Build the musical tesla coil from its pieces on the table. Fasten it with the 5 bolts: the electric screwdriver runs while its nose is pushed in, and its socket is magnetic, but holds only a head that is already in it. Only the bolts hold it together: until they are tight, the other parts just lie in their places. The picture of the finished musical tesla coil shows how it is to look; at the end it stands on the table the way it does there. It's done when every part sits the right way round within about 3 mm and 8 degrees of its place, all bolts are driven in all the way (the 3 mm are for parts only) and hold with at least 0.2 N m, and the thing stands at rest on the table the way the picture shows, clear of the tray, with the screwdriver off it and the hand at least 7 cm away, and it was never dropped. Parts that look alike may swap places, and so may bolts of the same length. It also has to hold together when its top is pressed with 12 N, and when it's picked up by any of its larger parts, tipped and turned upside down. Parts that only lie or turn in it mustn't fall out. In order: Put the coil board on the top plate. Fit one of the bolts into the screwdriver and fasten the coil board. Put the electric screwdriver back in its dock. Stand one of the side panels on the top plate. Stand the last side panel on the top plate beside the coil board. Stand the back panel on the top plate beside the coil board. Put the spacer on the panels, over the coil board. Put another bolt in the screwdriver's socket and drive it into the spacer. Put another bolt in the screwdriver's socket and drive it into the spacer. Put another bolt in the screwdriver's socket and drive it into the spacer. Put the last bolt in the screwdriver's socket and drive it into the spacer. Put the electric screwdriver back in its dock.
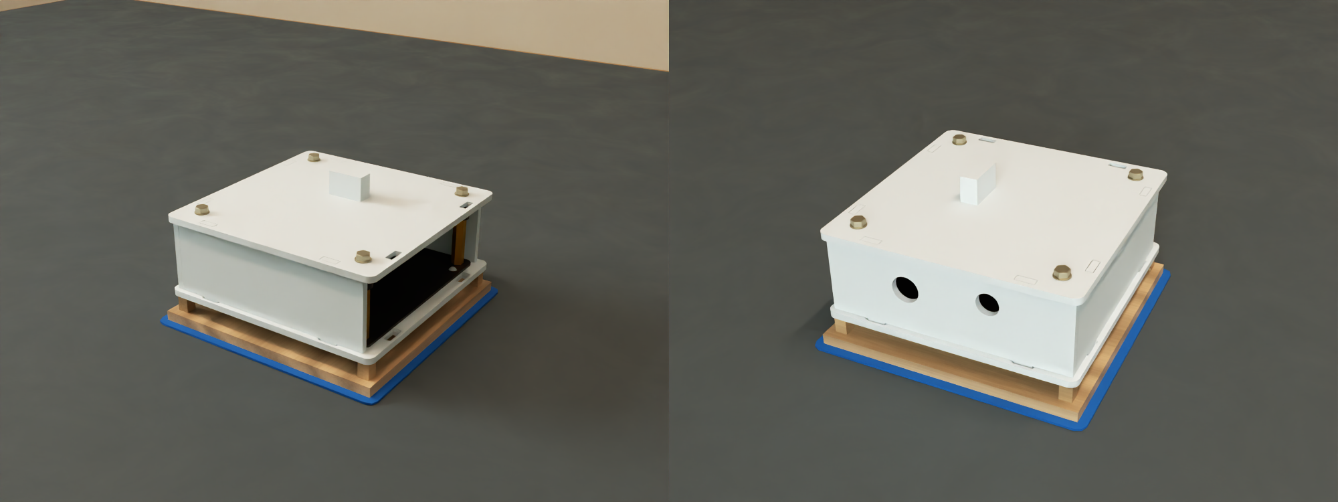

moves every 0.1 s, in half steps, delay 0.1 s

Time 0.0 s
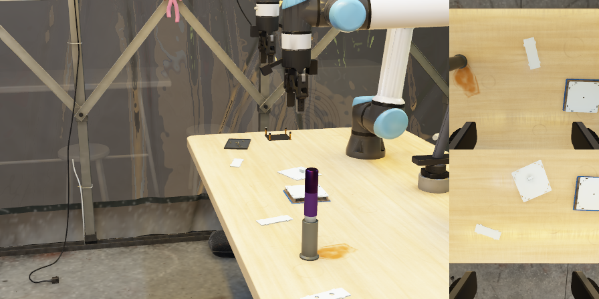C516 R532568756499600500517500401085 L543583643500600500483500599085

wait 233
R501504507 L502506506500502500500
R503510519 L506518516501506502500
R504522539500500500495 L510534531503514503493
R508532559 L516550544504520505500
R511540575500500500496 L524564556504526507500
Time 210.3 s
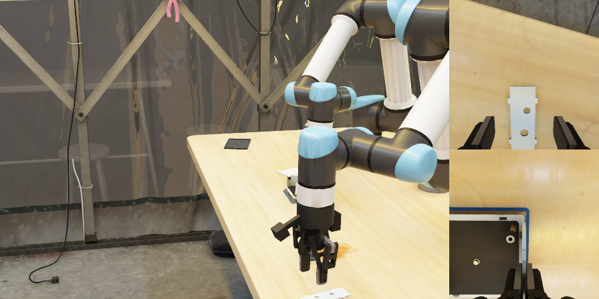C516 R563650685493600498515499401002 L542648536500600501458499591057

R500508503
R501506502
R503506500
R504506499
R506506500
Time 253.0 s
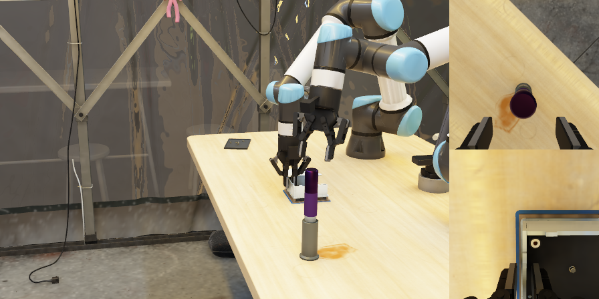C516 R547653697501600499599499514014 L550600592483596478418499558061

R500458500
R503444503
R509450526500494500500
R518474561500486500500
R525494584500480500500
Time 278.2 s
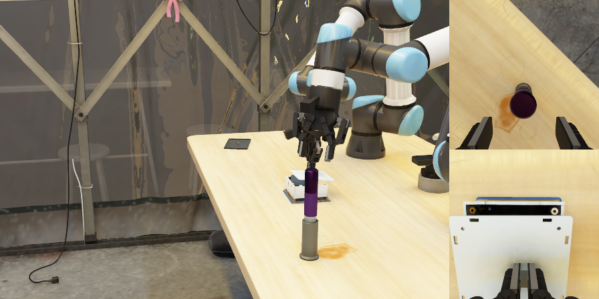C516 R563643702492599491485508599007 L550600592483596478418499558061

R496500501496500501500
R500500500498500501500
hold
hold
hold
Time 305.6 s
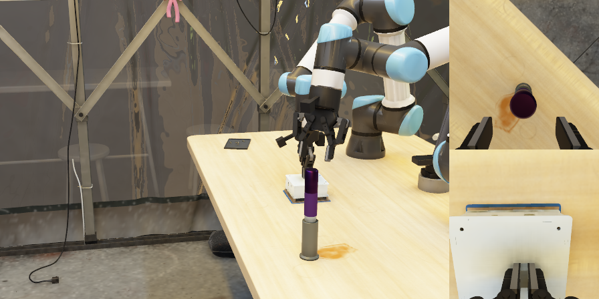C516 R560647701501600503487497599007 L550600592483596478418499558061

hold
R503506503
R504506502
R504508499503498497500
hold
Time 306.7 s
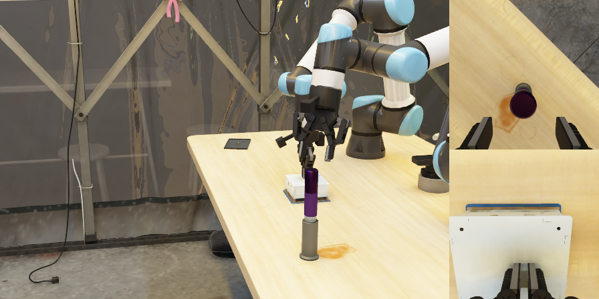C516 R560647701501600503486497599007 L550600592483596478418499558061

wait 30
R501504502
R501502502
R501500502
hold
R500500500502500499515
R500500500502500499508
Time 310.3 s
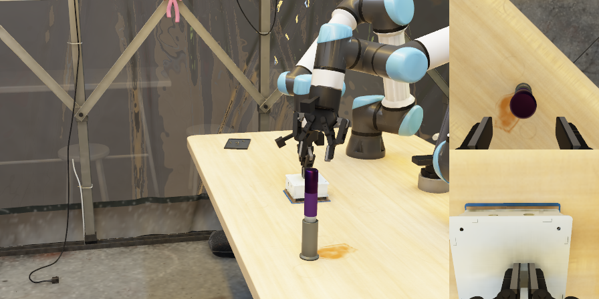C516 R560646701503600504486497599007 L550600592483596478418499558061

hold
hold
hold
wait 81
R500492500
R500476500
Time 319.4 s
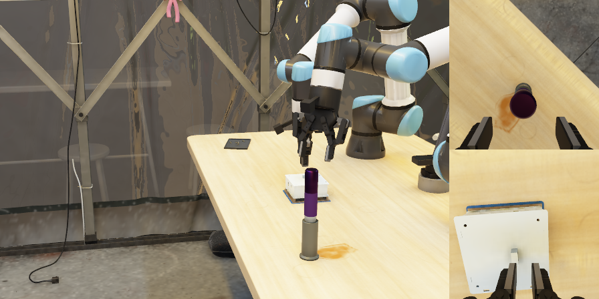C516 R558636705503600504496496600015 L550600592483596478418499558061

R468504595503560503500
R468504598503562503500
R467504597503562503500
R466504595503560503500
R467504597503562503500
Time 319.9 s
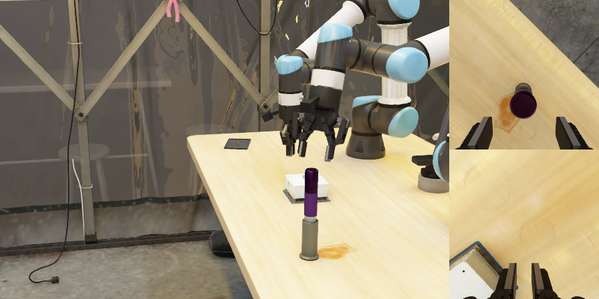C516 R550636731503600503551497586015 L550600592483596478418499558061

R468502595503562503500
R465504598503562503500
R466504595503560503495
R466504595503560503500
R466502595503560503500
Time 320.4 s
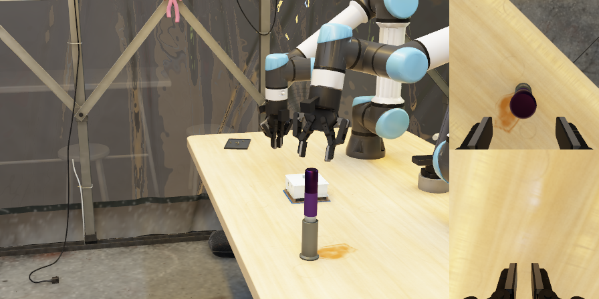C516 R540637758502600502590498543008 L550600592483596478418499558061

R467502597503562500500
R467502597501562502500
R468502595503560503500
R468502595503560503500
R468502598501560502500
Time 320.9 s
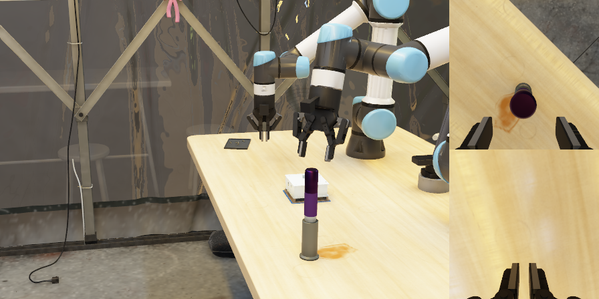C516 R532638785501600501599499486010 L550600592483596478418499558061

R467504599503562500500
R467504599503562500500
R468502598501560502500
R468502598501560502500
R468502595501560502500
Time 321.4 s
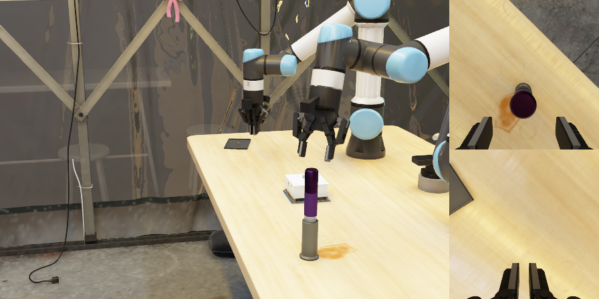C516 R523638812501600500575500434010 L550600592483596478418499558061

R467502597501562502500
R467502597501562502500
R467504597503560500500
R466504595503560500500
R466504595501560502500
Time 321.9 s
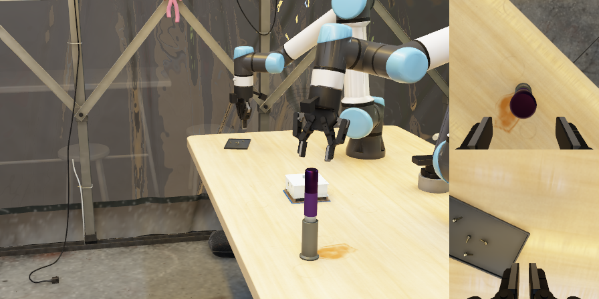C516 R514639838500600500526500403010 L550600592483596478418499558061

R469516584501552502500
R478538561501538502500
R488546532501522502500
R495542512
R498526501
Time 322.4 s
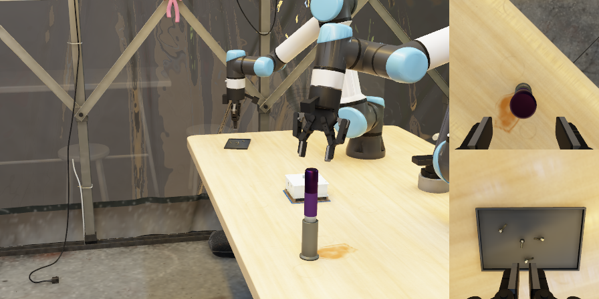C516 R508646858500600500484500401010 L550600592483596478418499558061

R502514499
hold
R502500499500500500500
hold
hold
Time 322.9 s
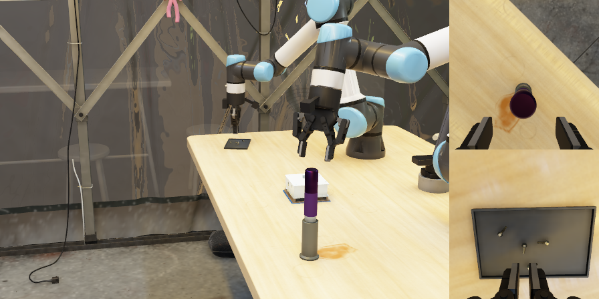C516 R508649858499600500483500401010 L550600592483596478418499558061

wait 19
R500500500500494500500
R500502500500484500500
R501506502500468500505
R501508502500450500500
R504510502500438500500
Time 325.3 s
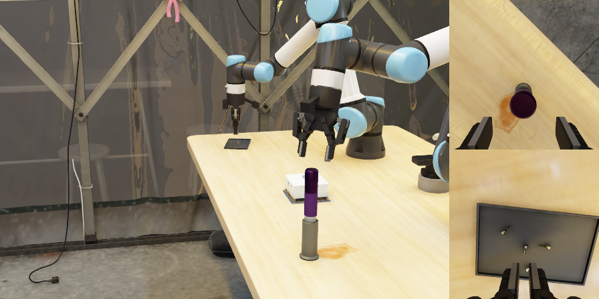C516 R508650858499600500502500400016 L550600592483596478418499558061

R504510502500432500500
R504510502500428500500
R503508503500428500500
R503508503500430500503
R504510505500430500500
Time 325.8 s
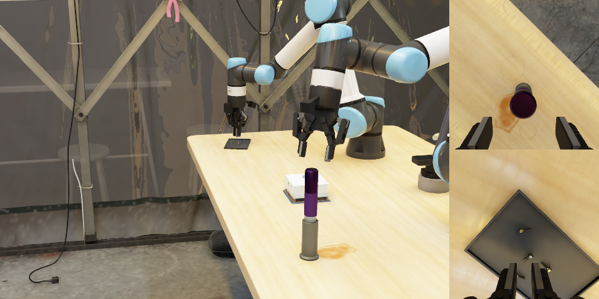C516 R509653858500600500563500422015 L550600592483596478418499558061

R505510503500430500500
R504510502500432500500
R503510500500442500500
R503510500500456500500
R501512502501474502500
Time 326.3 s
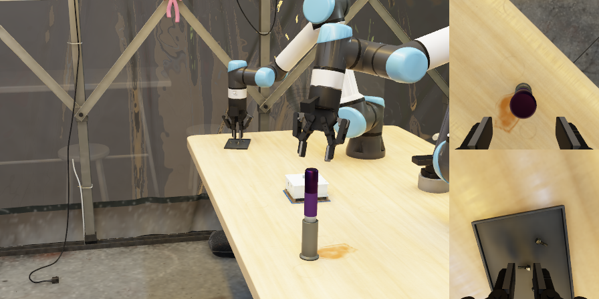C516 R510655859500600500596500472018 L550600592483596478418499558061

R501514502501490502500
R500516500500496500500
R500514500
R500510500
hold
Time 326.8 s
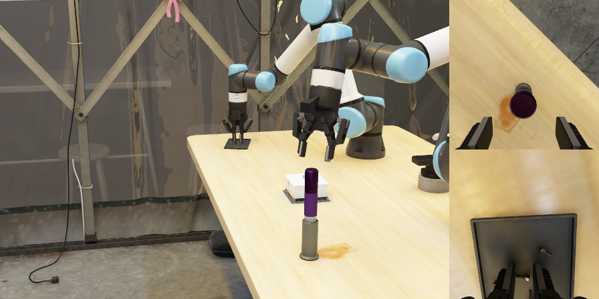C516 R510659859500600500598500480018 L550600592483596478418499558061

R500502500
R500502500
R500504500
hold
R500502500500502500496
hold
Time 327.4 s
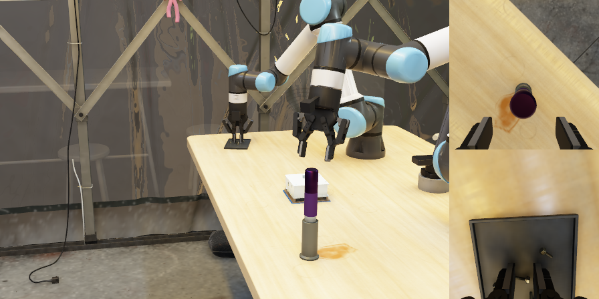C516 R510660859500600500598500480018 L550600592483596478418499558061

R500502500500500500500
hold
R500502500500500500495
hold
hold
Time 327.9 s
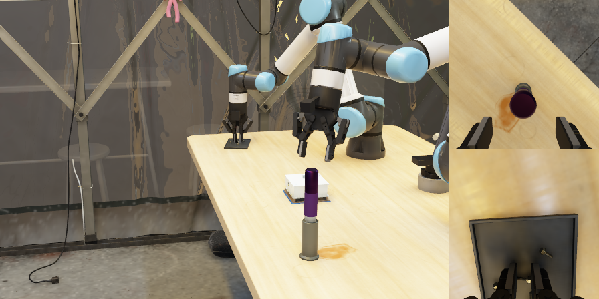C516 R510660859500600500598500480014 L550600592483596478418499558061

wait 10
R501494502
R501484502
R503488503
R504502505
R503512503
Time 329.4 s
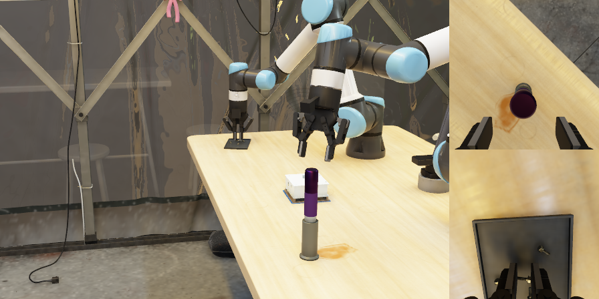C516 R510658860500600500598500480013 L550600592483596478418499558061

R501510502500500500514
R500506500500500500504
hold
hold
hold
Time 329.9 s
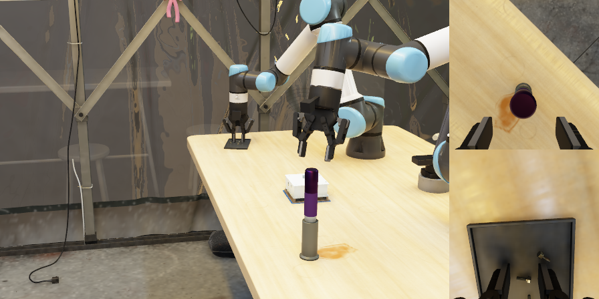C516 R511660860500600500598500480028 L550600592483596478418499558061

hold
hold
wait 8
R500498500
R500486500
R499476498500506500496
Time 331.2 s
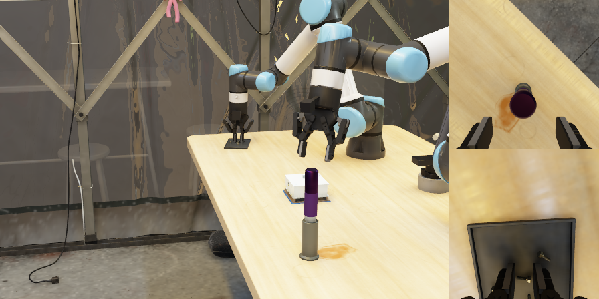C516 R511659860500600500598500480018 L550600592483596478418499558061

R497476500500526500500
R497484500500546500500
R496488498500560500500
R496490498500566500500
R496490498500566500500
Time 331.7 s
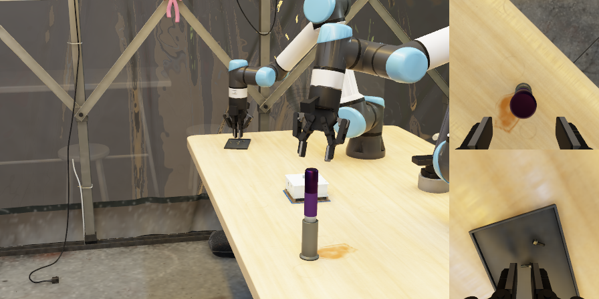C516 R510654860499600500587501450014 L550600592483596478418499558061

R496490498500566500496
R496490498500568500500
R496490498499568498500
R496490498499566498500
R495492497500566500500
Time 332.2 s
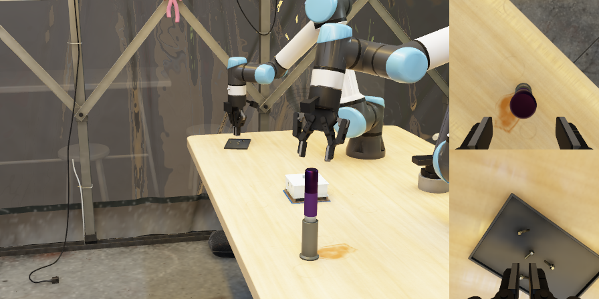C516 R509651859500600500540500408009 L550600592483596478418499558061

R496492498500564500500
R497492497500558500500
R499494498500544500500
R499496498500528500500
R498498501500514500500
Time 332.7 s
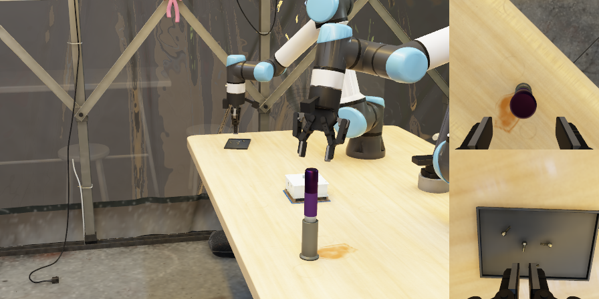C516 R508649859500600500486500401009 L550600592483596478418499558061

hold
R500500500
hold
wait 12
R500504500
R500510500500502500500
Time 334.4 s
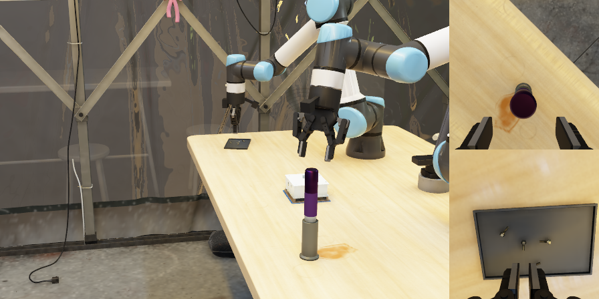C516 R508649859499600501480500402009 L550600592483596478418499558061

R500512500
R500512500
R502512499
R502512499
R500510500
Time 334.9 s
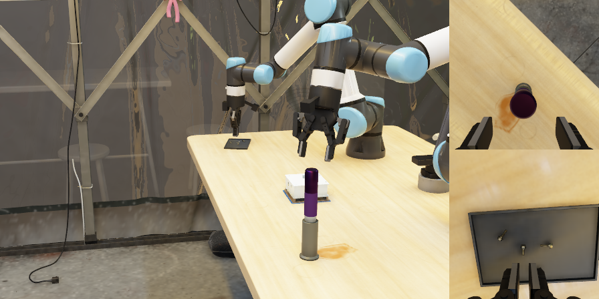C516 R508652859500600500479500402009 L550600592483596478418499558061

R500510500500502500500
R500510500
R500512500
R500512500
R500512500
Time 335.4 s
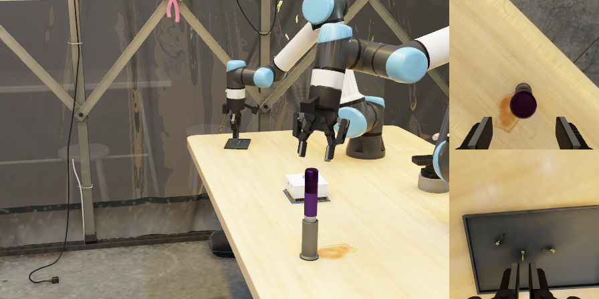C516 R508655859500600500478500402009 L550600592483596478418499558061

R502510499
R502510499
R500510500
R500512500
R500508500
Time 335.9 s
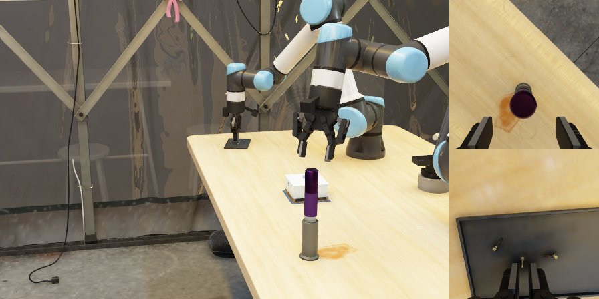C516 R508658858500600500478500402009 L550600592483596478418499558061

R500506500
R500504500
R500504500
R500504500
R500506500
R500500500
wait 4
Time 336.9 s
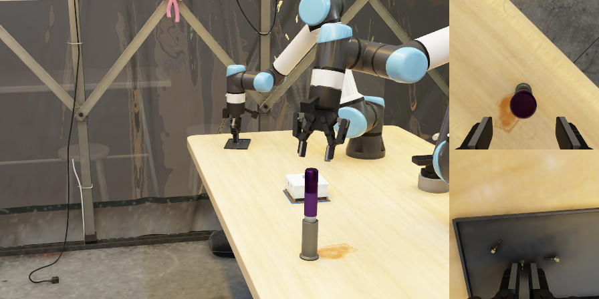C516 R508660858500600500478500402009 L550600592483596478418499558061

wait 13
R501500502
hold
hold
R502500499500502500491
hold
R500500500
hold
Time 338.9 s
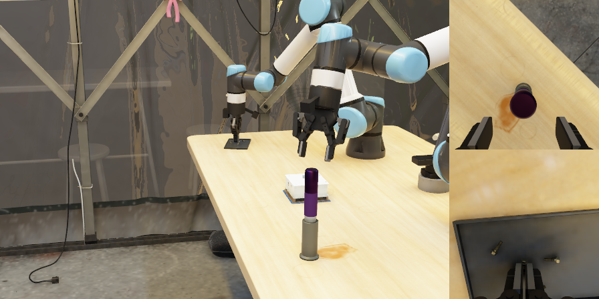C516 R508660858500600500478500403002 L550600592483596478418499558061

hold
hold
hold
hold
hold
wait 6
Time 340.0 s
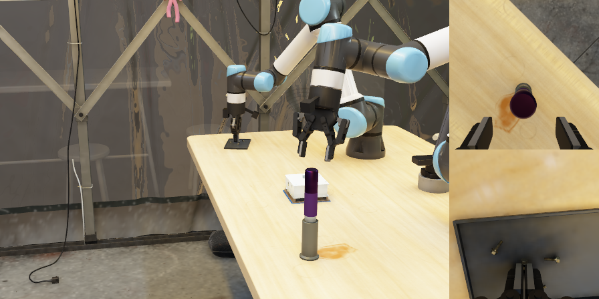C516 R508660859500600500478500403001 L550600592483596478418499558061

hold
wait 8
L499504498500500500496
L497514497
L496526493
L494538490
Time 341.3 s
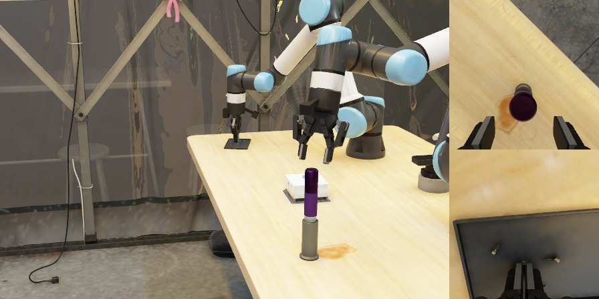C516 R508660859500600500478500403001 L549602592483596478418499558057

L492546488
L491548487
L492544488
L495534491
L496520495
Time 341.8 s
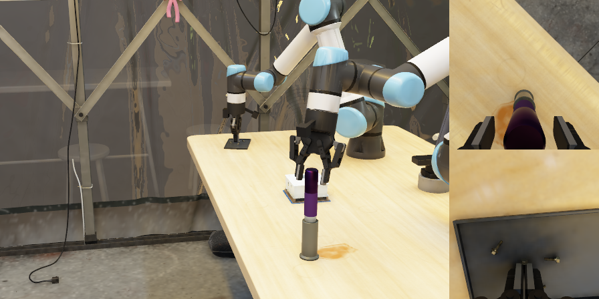C516 R508660859500600500478500403001 L547614589484596478418499558057

L499510498
hold
hold
L500500500500500500460
L500500500500500500460
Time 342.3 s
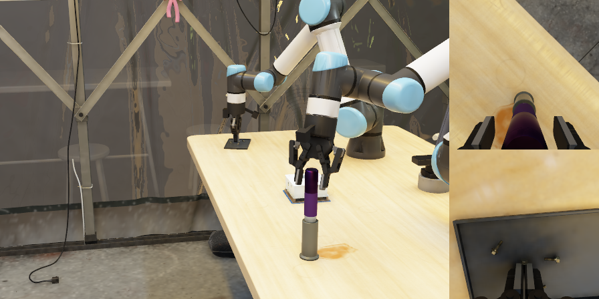C516 R508660859500600500478500403001 L547616588483596478418499558056

L500500500500500500460
L500500500500500500490
L500500500500500500490
L500500500500500500490
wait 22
R500494500 L500494500
R500480500 L500480500
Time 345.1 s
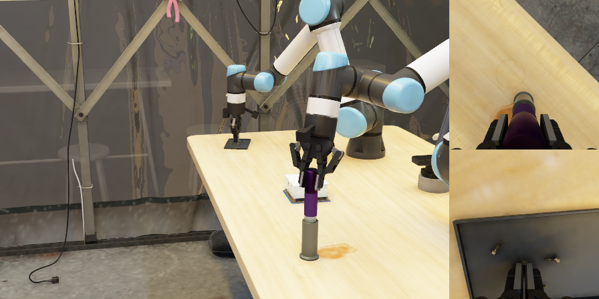C516 R508659859500600500478500403001 L547616588483596478418499558032

R501466492499500498500 L500460500
R502454469495502494500 L500438500
R506456445491504487500 L500428500
R508472423487506479500 L498424501
R510490404484508475500 L498424501
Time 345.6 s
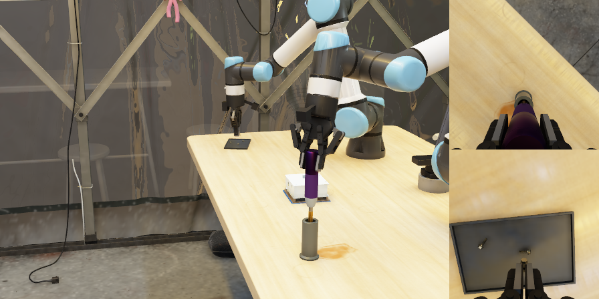C516 R509650850506600496475498403001 L547602588483596478418499558032

R511498399482508473500 L498426507
R510502397482508473500 L495436525
R511502396481510472500 L491464560
R510500397482510470500 L486490588
R510500397484508472500 L485500600
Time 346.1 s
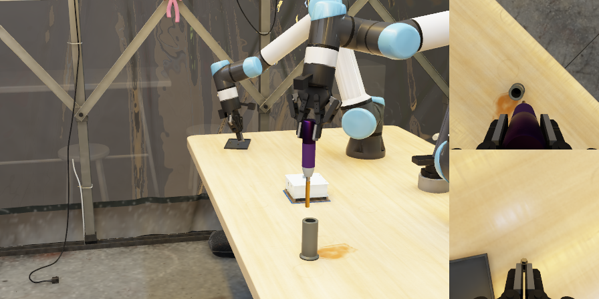C516 R512649823529594480466490406001 L545587597483596478418499557032

R511500399484508472500 L487500598
R510500397484508472500 L487500598
R510500397484508472500 L486504601
R511500396482508470500 L485502600
R511500399485508470500 L487502598
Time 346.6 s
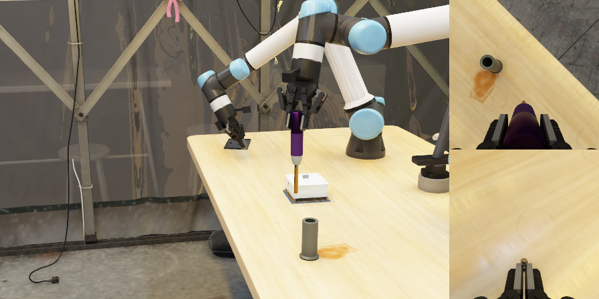C516 R515649795549580466457488410001 L542588625483596477418499557032

R510500397485508470500 L485502600
R509500400485508470500 L484502598
R511500399485508470500 L485504600500500500500
R509500400485506470500 L487502598
R508500398487506469500 L485502600
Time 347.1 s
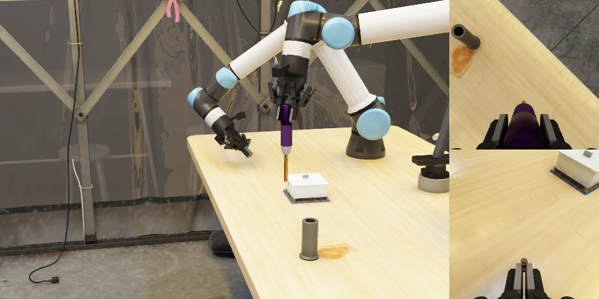C516 R518649767566560454449490414001 L538589652483596476418500557032

R508500398487506469500 L485500600
R508498398487506469500 L485500600501500502500
R508498398487506469500 L485500597
R508500398487504469500 L485502597
R512500406488504471500 L485504597
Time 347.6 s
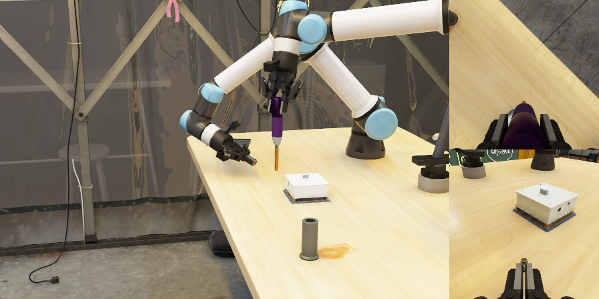C516 R520648739577535446444496417001 L534590679483596476418499557032

R523500420491504477500 L485502597
R529502436493504485500 L485502597
R527502458496502493500 L487502598
R522502479 L487504593
L488510584
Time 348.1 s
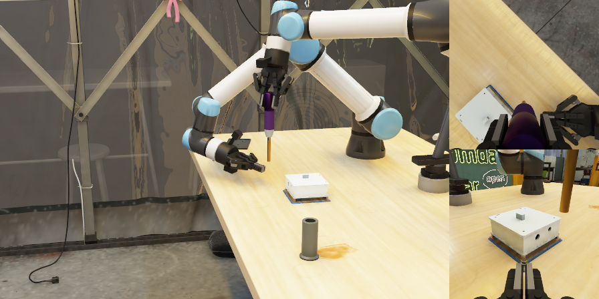C516 R526648722580519444443500418001 L530591706483596477418499557032

L489518564
L493524535
R500500500 L498522513
L498512501
hold
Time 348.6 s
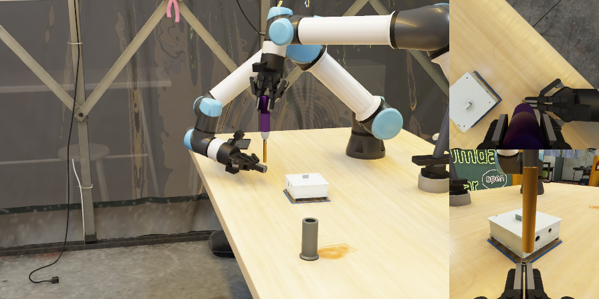C516 R527648722580520443442500418001 L528596718483596477418499557032

hold
L500498500498500501500
hold
hold
hold
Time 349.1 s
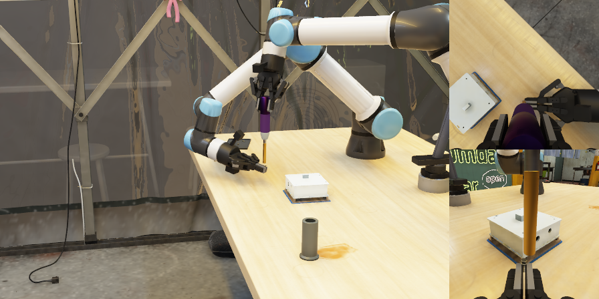C516 R527648721580520444442500418001 L528596718482595476418499557032

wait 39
L505504503
L508510506
L505508503
hold
L500498500
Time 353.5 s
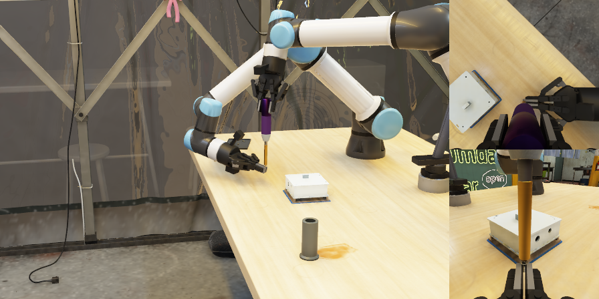C516 R527648722580520444442500418001 L529598719482595476418499557032

hold
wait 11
L501500502
L501502502
L500502500
L500502500
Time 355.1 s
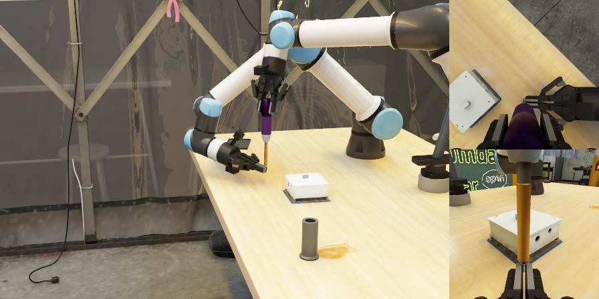C516 R527648722580520444442500418001 L529598719482595476418499557032

L500502500
L500502500
L496502498
L496502498
L499502496
